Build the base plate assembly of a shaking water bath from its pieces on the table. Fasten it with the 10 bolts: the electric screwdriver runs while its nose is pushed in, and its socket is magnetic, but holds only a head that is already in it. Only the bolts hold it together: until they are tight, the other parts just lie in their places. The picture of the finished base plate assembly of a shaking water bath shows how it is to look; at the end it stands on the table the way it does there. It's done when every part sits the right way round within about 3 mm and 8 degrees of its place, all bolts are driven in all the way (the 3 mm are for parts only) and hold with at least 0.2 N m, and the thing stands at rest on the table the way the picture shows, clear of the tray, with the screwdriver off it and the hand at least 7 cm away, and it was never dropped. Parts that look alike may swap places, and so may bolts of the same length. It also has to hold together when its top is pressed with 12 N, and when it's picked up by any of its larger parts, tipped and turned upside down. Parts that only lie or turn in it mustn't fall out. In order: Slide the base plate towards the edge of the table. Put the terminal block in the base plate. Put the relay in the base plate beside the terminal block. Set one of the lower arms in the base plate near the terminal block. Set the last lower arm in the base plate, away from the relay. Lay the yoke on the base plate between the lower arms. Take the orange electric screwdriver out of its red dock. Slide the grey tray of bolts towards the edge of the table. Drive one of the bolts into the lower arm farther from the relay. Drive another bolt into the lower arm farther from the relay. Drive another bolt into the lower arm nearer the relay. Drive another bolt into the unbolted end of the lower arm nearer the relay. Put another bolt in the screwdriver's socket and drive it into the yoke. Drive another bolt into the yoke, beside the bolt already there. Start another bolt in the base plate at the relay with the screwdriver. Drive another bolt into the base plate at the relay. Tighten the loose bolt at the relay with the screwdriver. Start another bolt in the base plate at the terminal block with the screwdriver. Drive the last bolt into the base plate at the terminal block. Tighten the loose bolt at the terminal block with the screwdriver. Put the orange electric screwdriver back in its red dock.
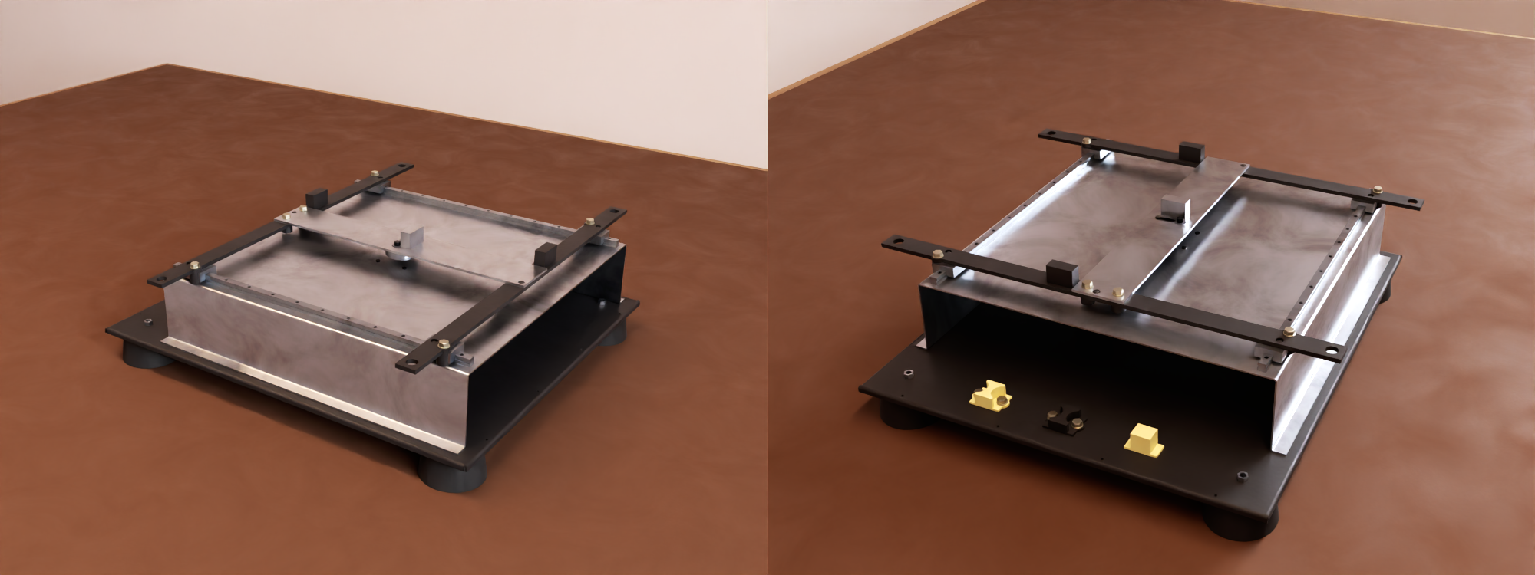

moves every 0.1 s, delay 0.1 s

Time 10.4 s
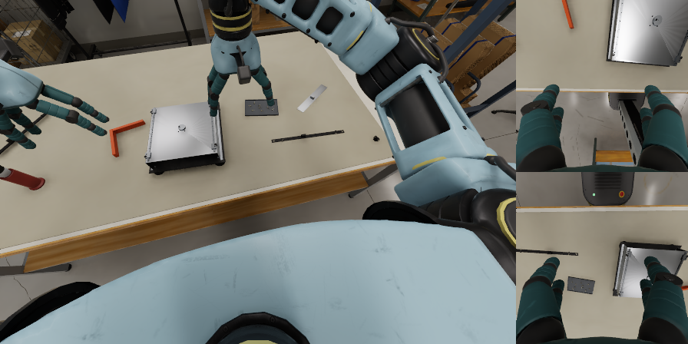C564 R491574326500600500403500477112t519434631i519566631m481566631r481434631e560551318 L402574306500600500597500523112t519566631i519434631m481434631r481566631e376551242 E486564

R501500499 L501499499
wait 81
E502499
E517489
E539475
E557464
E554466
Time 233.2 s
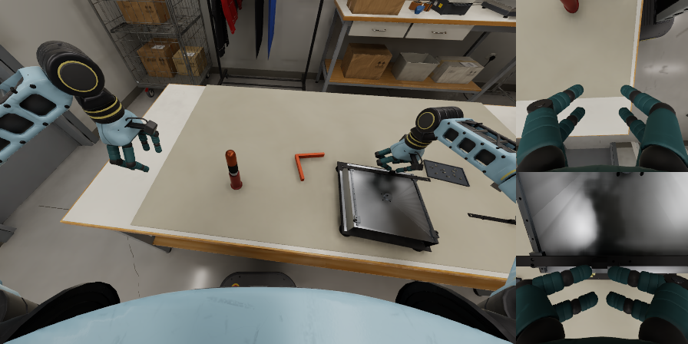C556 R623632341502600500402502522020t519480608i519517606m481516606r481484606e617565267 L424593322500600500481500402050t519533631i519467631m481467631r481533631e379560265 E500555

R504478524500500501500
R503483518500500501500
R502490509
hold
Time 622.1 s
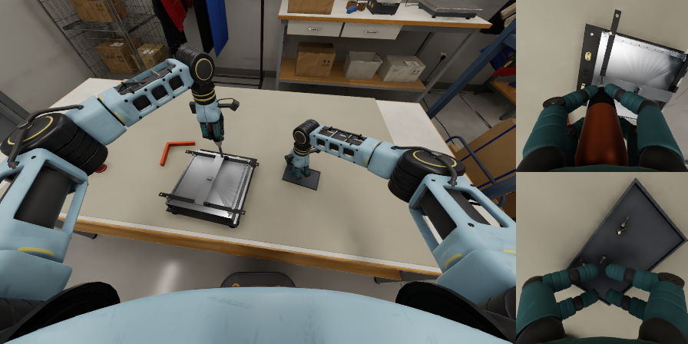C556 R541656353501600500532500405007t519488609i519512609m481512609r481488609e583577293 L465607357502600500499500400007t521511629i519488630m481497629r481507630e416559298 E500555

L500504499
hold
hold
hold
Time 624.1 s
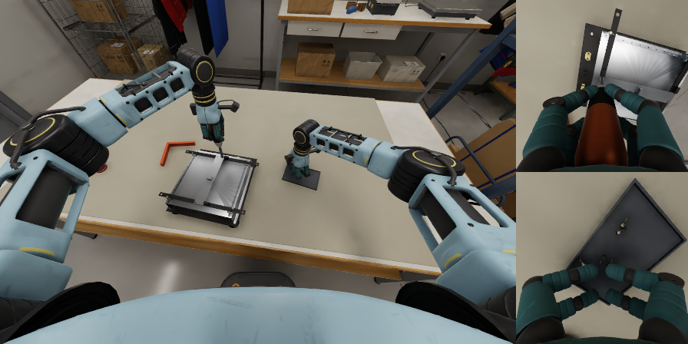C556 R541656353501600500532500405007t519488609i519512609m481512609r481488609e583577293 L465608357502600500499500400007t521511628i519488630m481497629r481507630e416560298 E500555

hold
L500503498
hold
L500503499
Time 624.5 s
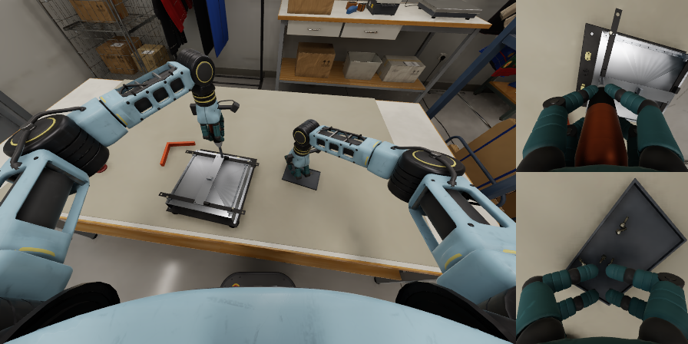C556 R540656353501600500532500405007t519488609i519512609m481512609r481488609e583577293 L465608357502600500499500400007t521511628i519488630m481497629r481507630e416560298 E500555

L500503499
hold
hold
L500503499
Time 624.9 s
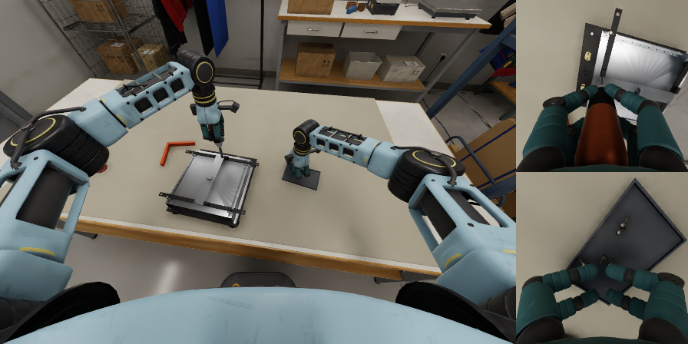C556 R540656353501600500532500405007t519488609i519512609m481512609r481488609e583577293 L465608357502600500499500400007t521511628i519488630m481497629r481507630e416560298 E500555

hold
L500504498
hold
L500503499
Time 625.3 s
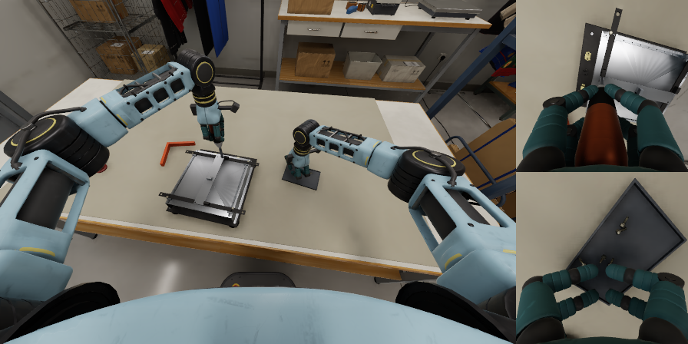C556 R540656353501600500532500405007t519488609i519512609m481512609r481488609e583577293 L465609357502600500499500400007t521510628i519487630m481498629r481507630e416560298 E500555

Lr500469479
hold
hold
hold
hold
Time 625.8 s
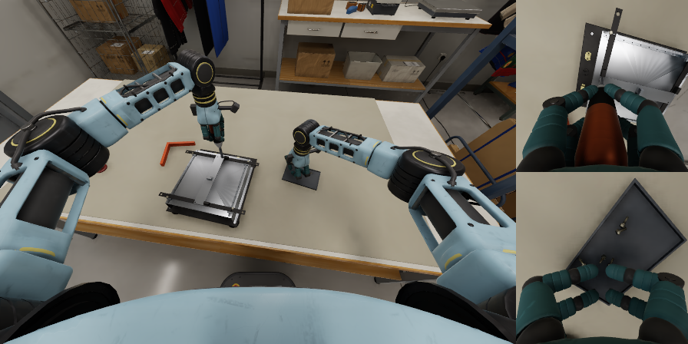C556 R540656353501600500532500405007t519488609i519512609m481512609r481488609e583577293 L465609357502600500499500400007t521510628i519487630m481497629r481507630e416560298 E500555

Le525560497
hold
hold
hold
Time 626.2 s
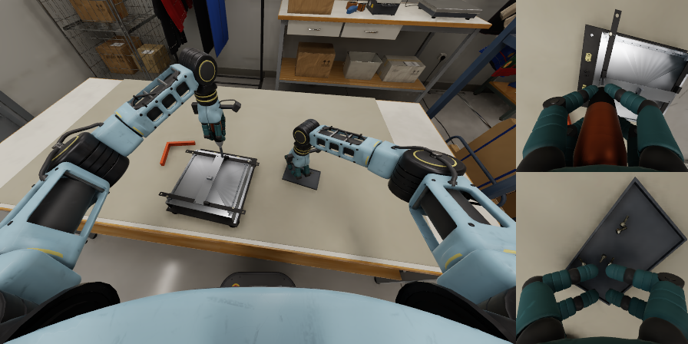C556 R541655353501600500532500405007t519488609i519512609m481512609r481488609e583576293 L465608357502600500499500400007t521510628i519488630m481497629r481507630e421573297 E500555

hold
hold
L499503498
hold
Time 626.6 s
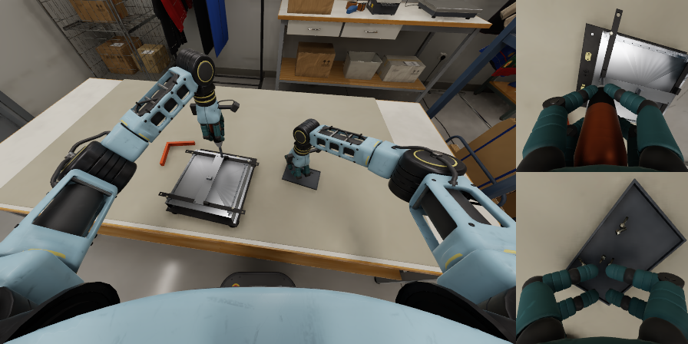C556 R541655353501600500532500405007t519488609i519512609m481512609r481488609e583576293 L465608357502600500499500400007t522510628i519487630m481497629r481507630e422574297 E500555

hold
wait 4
R500502499500500501500 L499502498
R500505499 L500500499e501496502
R501509499500499501500 L500496498
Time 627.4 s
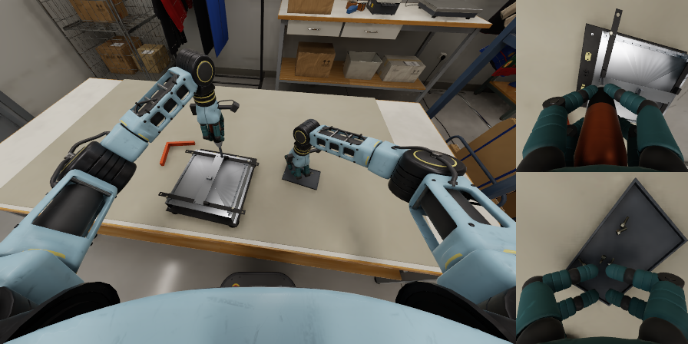C556 R541656353500600500532500405007t519488609i519512609m481512609r481488609e583577293 L465608357502600500499500400007t521510628i519487630m481497629r481507630e421574297 E500555

R501512500500498501500 L500491498e500488503
R501512500500498501500 L500483497e499484504
R501510499 L501474496e497477505
R501507498500499500500 L500470488e492476503
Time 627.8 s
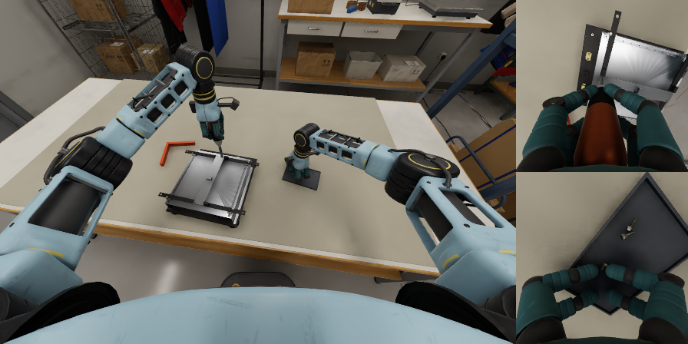C556 R541660353499600499533500406007t519489609i519512609m481512609r481488609e582578292 L465605357502600500499500400007t521510628i519487630m481497629r481507630e421572297 E500555

R501505498t500499501 L500470481t497485492e486476500
R500505498 L500475469e476477495
Rt500503501i500496501m500496501r500504501 L501482458e469477490
R500505498t500504501 L501488449e465477485
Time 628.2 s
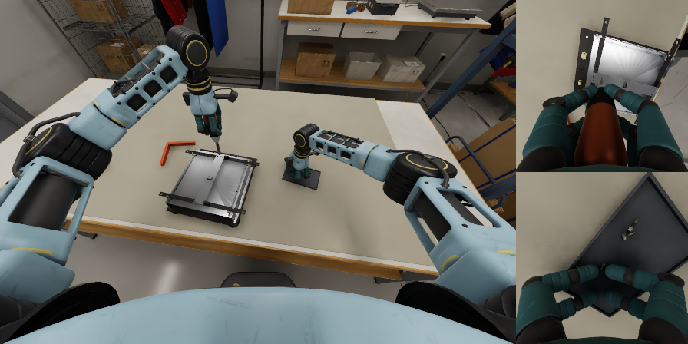C556 R541660353499600500534500406006t519489608i519511608m481511608r481489608e581578293 L465595350501600501499501400007t521510628i519488630m481497629r481507630e415563297 E500555

Rm500496501r500504501 L499491445e466475483
Rt500504501i500496501m500496501r500504501 L499494449498500500500
R501504498t500501501i500498501m500498501r500502501 L499496457
Rt500502499i500497498m500496498r500504498 L501496469e489496492
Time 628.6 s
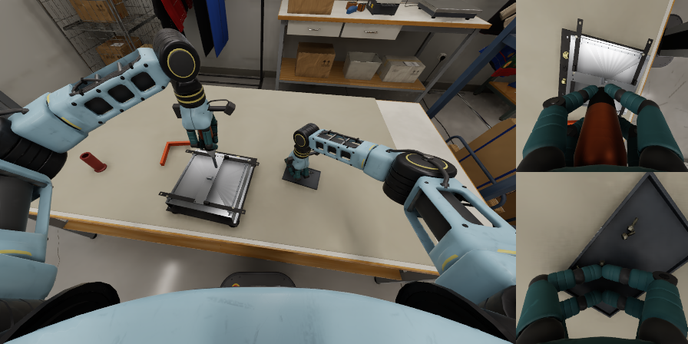C556 R541660354499600499534500406000t519494608i519506608m481506608r481493608e581579294 L465592333501600501499501400007t521511628i519488630m481497629r481507630e403556292 E500555

R501503499t500500499i500498498m500497498r500503498 L502497479
Rt500501500i500498499 L502498488
R501502498m500497499r500503499
R501501498
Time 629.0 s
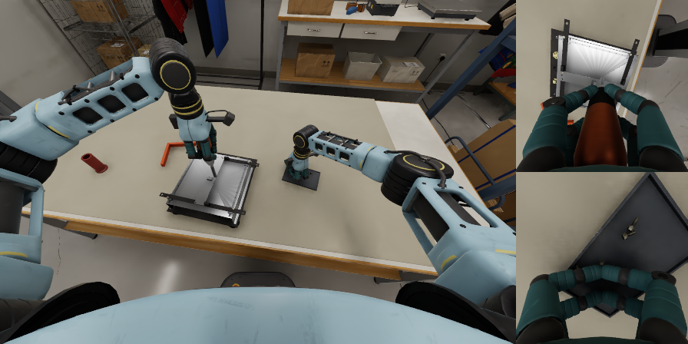C556 R541662353499600499534500406000t519495607i519505607m481506607r481494607e581580293 L465594325501600500499500400007t521511628i519488630m481497629r481507630e400557289 E500555

R501501499
R501500499
hold
R501499499
hold
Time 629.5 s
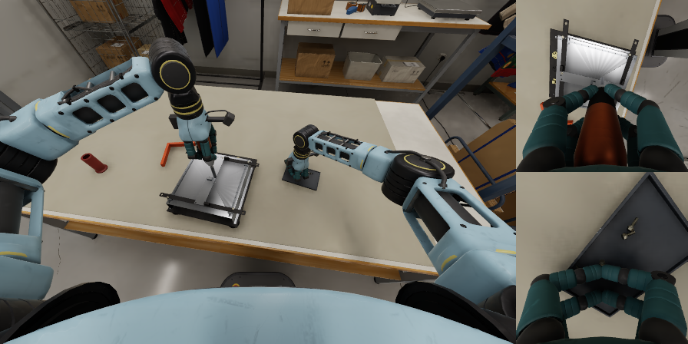C556 R541662353499600499534500406000t519495608i519505607m481506608r481494608e581579293 L465594325501600499499499400007t521511628i519488630m481497629r481507630e400557289 E500555

hold
R500499499
Rt500501499i500498499
Rm500496498r500504498
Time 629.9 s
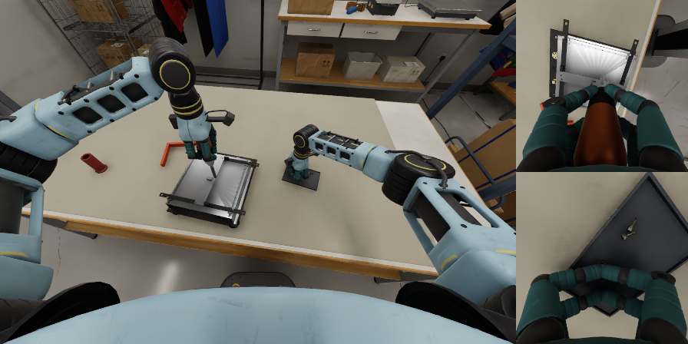C556 R541662353499600499534499406000t519495608i519505607m481506608r481494608e581579293 L465594325501600499499499400007t521511628i519488630m481497629r481507630e400557289 E500555

R500498498t500502499
Ri500497499m500495497r500505497
R501498498i500496498
R501498499t500503498i500495497m500494496r500506496
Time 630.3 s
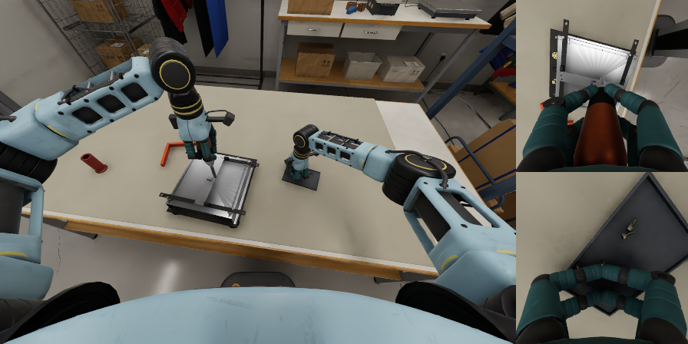C556 R541661353499600499534500406000t519495608i519505608m481506609r481494609e581579293 L465594325501600499499499400007t521511628i519488630m481497629r481507630e400557289 E500555

R501498499m500493495r500507495
Rt500504497i500494496
Rm500492495r500508495
Rt500505497i500493495m500492494r500508494
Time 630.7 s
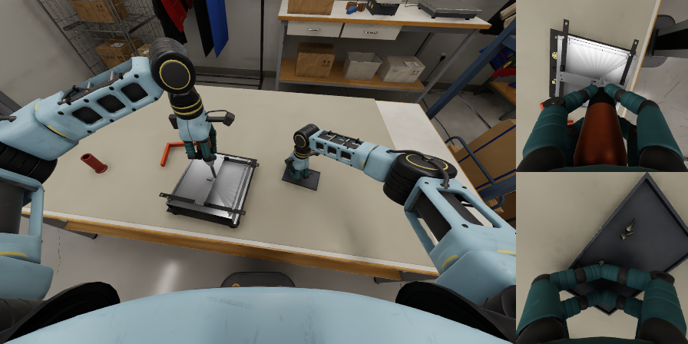C556 R541661353499600499534500406000t519495608i519505608m481505608r481494608e581579293 L465594325501600499499499400007t521511628i519488630m481497629r481507630e400557289 E500555

Rt500505496m500491493r500509493
Ri500492494
Rt500506495i500491493m500490492r500510492
hold
Ri500490492m500489491r500511491
hold
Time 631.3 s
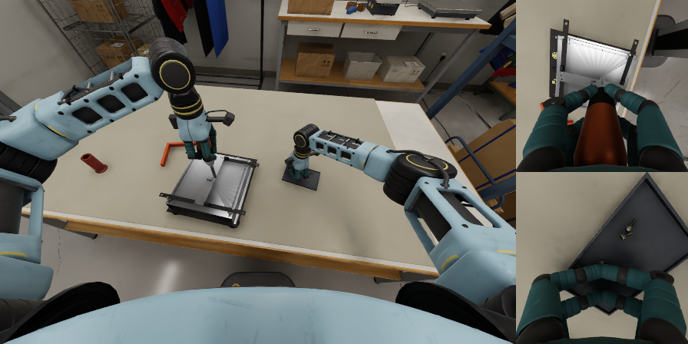C556 R541661353499600499534499406000t519496608i519505608m481505608r481495608e581579293 L465594325501600499499499400007t521511628i519488630m481497629r481507630e400557289 E500555

hold
R500497498
R500494498t500504497i500493495m500492494r500508494
R500489499t500502498i500497497m500495496r500505496
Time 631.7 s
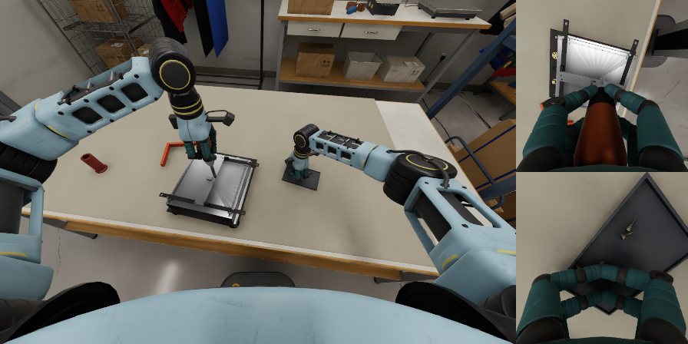C556 R541661353499600499534500406000t519496608i519504608m481505608r481495608e582579293 L465594325501600499499499400007t521511628i519488630m481497629r481507630e400557289 E500555

R500486499t500501499i500498499m500497498r500503498
R500485499
R501485498
R501487498
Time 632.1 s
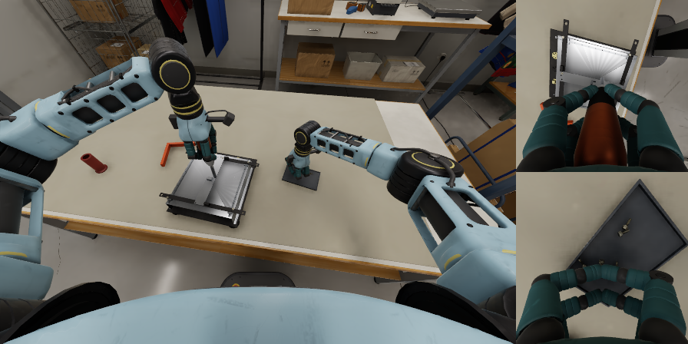C556 R541657353499600499534500406000t519495608i519504608m481506609r481494609e583577293 L465594325501600499499499400007t521511628i519488630m481497629r481507630e400557289 E500555

R500491498
hold
R500498499m500496497r500504497
hold
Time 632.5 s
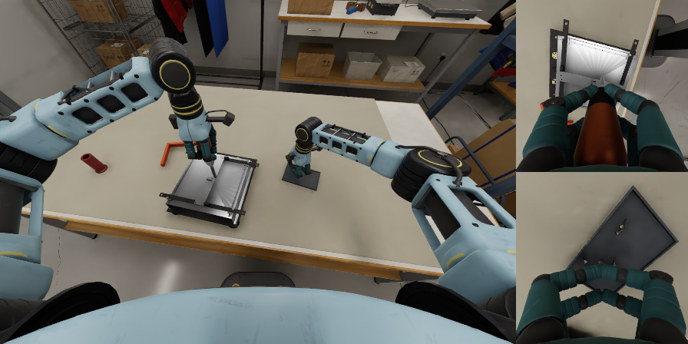C556 R541653353499600499534500406000t519495608i519504608m481506609r481494609e584576293 L465594325501600499499499400007t521511628i519488630m481497629r481507630e400557289 E500555

hold
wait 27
R500496499
R501491499500502500500
R501485498500507500500
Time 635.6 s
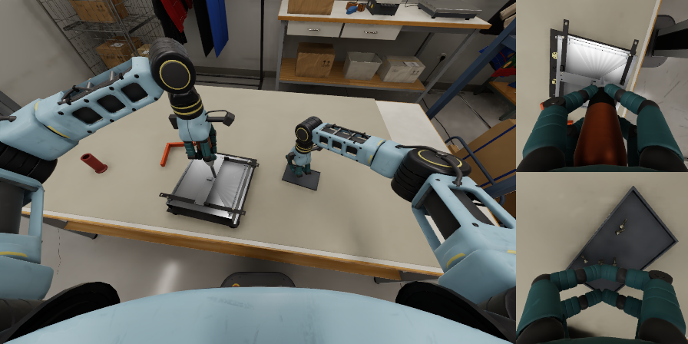C556 R541653353499600499534500406000t519496608i519504608m481506609r481494609e584576293 L465594325501600499499499400007t521511628i519488630m481497629r481507630e400557289 E500555

R502482495500514500500
R501482491500524500500
R501485486500534500500
R502490482500544500500
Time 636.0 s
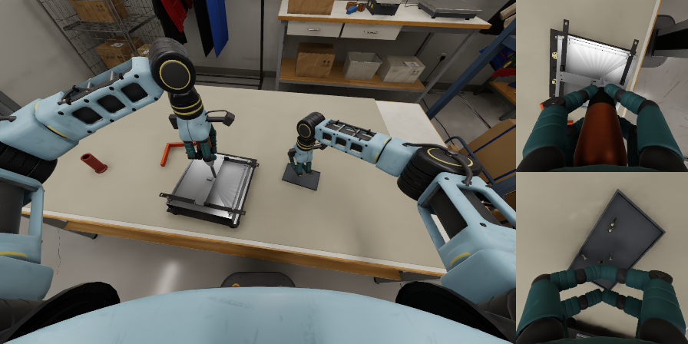C556 R541648352499600500520500402000t519496608i519504608m481506609r481494609e587574292 L465594325501600499499499400007t521511628i519488630m481497629r481507630e400557289 E500555

R502495480500550500500e514499493
R503498480500553500500
R503500480499554500500
R503500480499555500500
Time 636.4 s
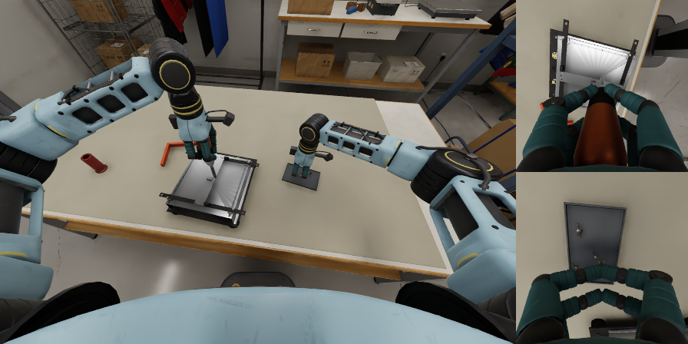C556 R542645346499600501464501407000t519496608i519504608m481506609r481494609e593574289 L465594325501600499499499400007t521511628i519488630m481497629r481507630e400557289 E500555

R502499480499555500500
R502498480500555500500
R502499480500555500500e510502492
R503499480499555500500
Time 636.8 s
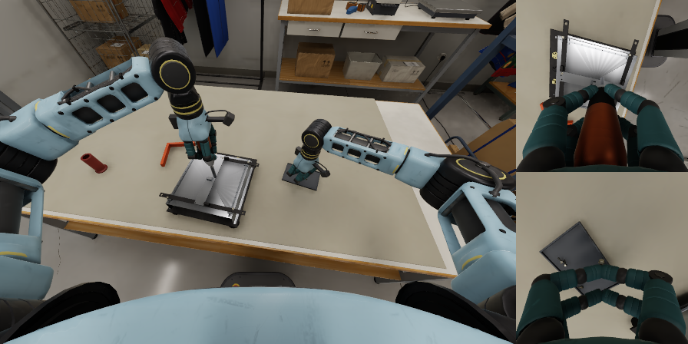C556 R543645339500600501414500448000t519496608i519504608m481506609r481494609e597575286 L465594325501600499499499400007t521511628i519488630m481497629r481507630e400557289 E500555

R504500481499555500500
R504499481499555501500
R503498480500555500500
R502497479500554500500
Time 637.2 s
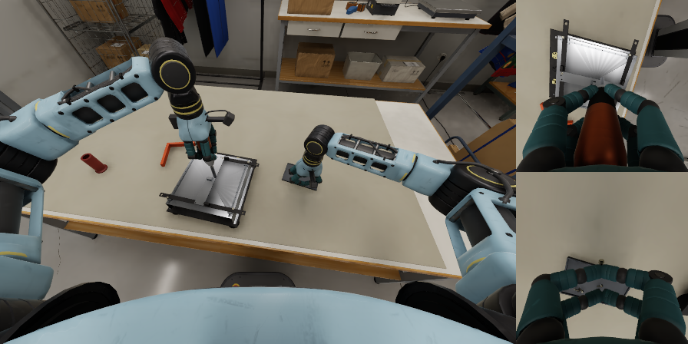C556 R544645332500600501401500512000t519496608i519504608m481506609r481494609e601576282 L465594325501600499499499400007t521511628i519488630m481497629r481507630e400557289 E500555

R502498479499554500500e508503491
R501498479499554501500
R502497479499555501500
R502495480499553501500
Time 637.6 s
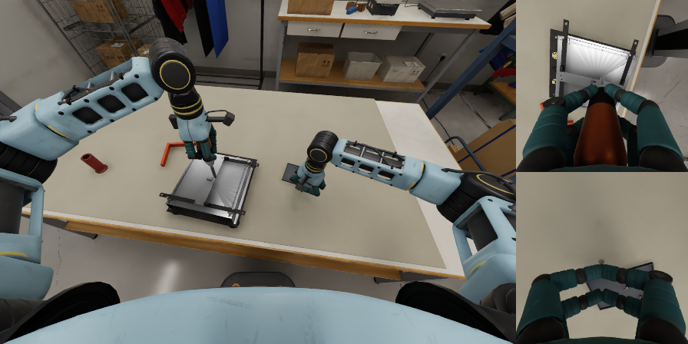C556 R544645326500600501429500570000t519496608i519504608m481506609r481494609e604578279 L465594325501600499499499400007t521511628i519488630m481497629r481507630e400557289 E500555

R502495482499550501500
R500495485499542504500
R498496488499533507500
R496498492499521511500 L502499498
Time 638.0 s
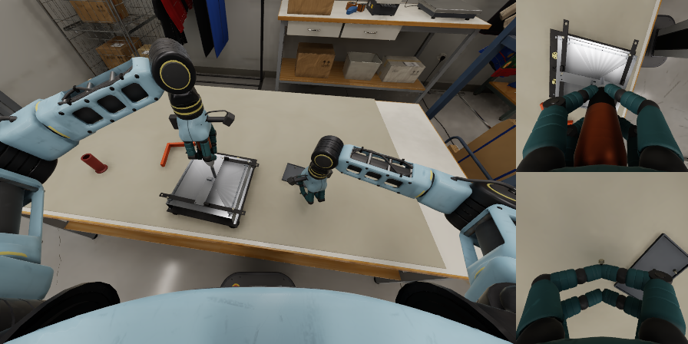C556 R545643319499600500481500598000t519496608i519504608m481506609r481494609e607579275 L465594325501600499499499400007t521511628i519488630m481497629r481507630e400557289 E500555

R495499495499511513500 L505499498500500498500
R493500497499504515500 L512500496500500496500
R492500498499501517500 L519500495500500494500
R491499499500500518500 L526501494501500492500
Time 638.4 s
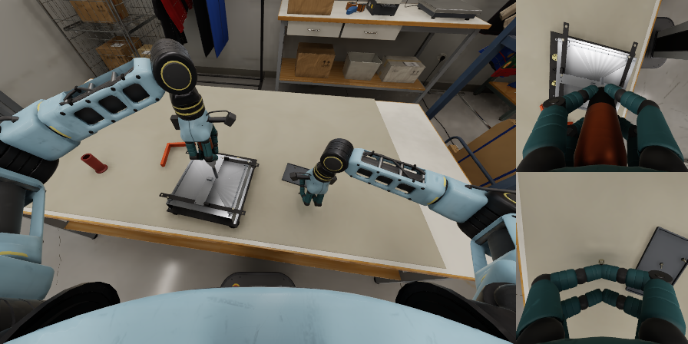C556 R542643317482598500501500600000t519496608i519504608m481506609r481494609e611580269 L468594325504600499499499400007t521511628i519488630m481497629r481507630e400558290 E500555

R491499499500500518500e509497488 L531501493501500491500
R491499500501500518500 L535501493500500489500
R490500499500500518500 L538501492500500488500
R491500500500500518500t500501500 L539502492500500488500
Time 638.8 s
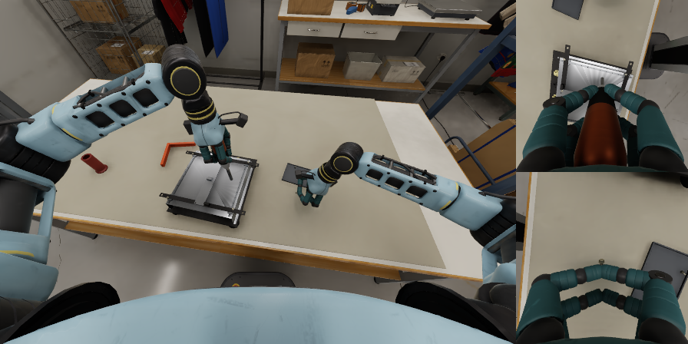C556 R539643318464593500501500600000t519496608i519503608m481506609r481494609e614579266 L477595323513599500499500400007t521511628i519488630m481497629r481507630e403559291 E500555

R491500499500500518500 L538501493500500488500
R491500499501500518500 L537501493500500488500
R491500498500500518500 L537500492500500488500
R491500499500500519500 L536501492501500488500
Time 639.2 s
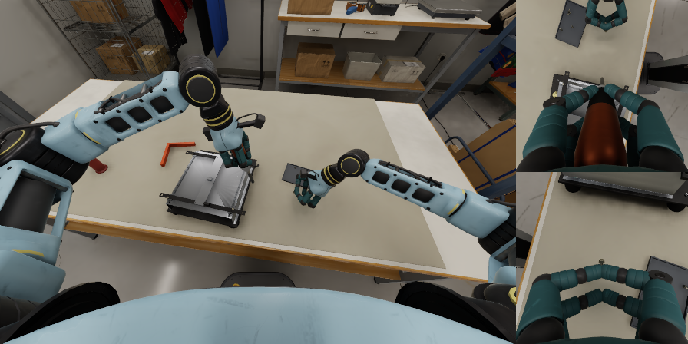C556 R535643318445584500501500600000t519496608i519504608m481506609r481494609e615580262 L491596321527596499499499400007t521510628i519488630m481497629r481507630e407563294 E500555

R491500499500500518500t500501499 L534503493501500489500
R491500500500501518500t500502499i500498498m500495497r500505497 L530506495501500490500
R490500499500501518500i500497498 L526510496500500492500
R490500499500501518500m500494496r500506496 L520512497e508508502
